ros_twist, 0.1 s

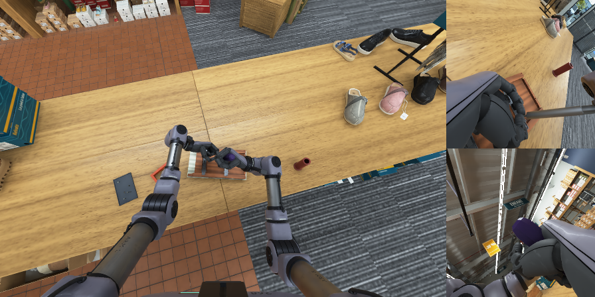R 372 34 1065, -53 83 19, 79 39 48, 0, tips 35 64 103, 21 39 66, 5 38 66, -11 34 62, -26 31 59. L 455 37 874, -73 -60 -33, -68 57 46, 0, tips 15 -40 108, 21 -51 109, 5 -44 67, -12 -41 59, -27 -39 54. Base. Head 0 69. Camera 216 0 1645, 36 0 -93, 0 -100 0

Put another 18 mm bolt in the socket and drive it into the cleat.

right_twist: {linear: {x: 0.000, y: 0.000, z: 0.000}, angular: {x: 0.00, y: 0.00, z: 0.00}}
right_gripper: {position: 0.000}
right_thumb: {thumb_x: 0.000, thumb_y: 0.000, thumb_z: 0.000}
right_index: {index_x: 0.000, index_y: 0.000, index_z: 0.000}
right_middle: {middle_x: 0.000, middle_y: 0.000, middle_z: 0.000}
right_ring: {ring_x: 0.000, ring_y: 0.000, ring_z: 0.000}
right_little: {little_x: 0.000, little_y: 0.000, little_z: 0.000}
left_twist: {linear: {x: 0.006, y: 0.000, z: -0.013}, angular: {x: 0.00, y: 0.00, z: 0.00}}
left_gripper: {position: 0.000}
left_thumb: {thumb_x: 0.000, thumb_y: 0.000, thumb_z: 0.000}
left_index: {index_x: 0.000, index_y: 0.000, index_z: 0.000}
left_middle: {middle_x: 0.000, middle_y: 0.000, middle_z: 0.000}
left_ring: {ring_x: 0.000, ring_y: 0.000, ring_z: 0.000}
left_little: {little_x: 0.000, little_y: 0.000, little_z: 0.000}
cmd_vel: {linear: {x: 0.000, y: 0.000}, angular: {z: 0.00}}
head: {pan: 0.00, tilt: 0.00}
